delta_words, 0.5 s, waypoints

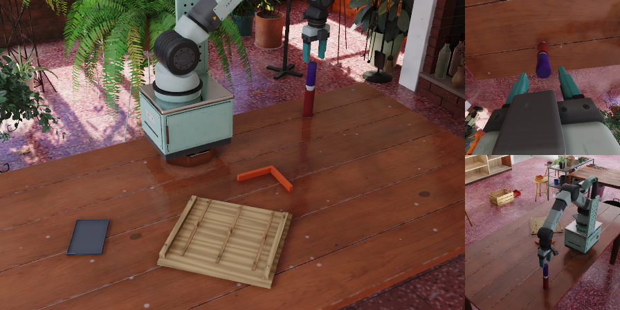R 316 824 1989, 1 100 -1, -84 0 -54, 62. Camera 1068, 1 54 84, 100 -2 0

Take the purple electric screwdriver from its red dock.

R left 2 down 98 near 1
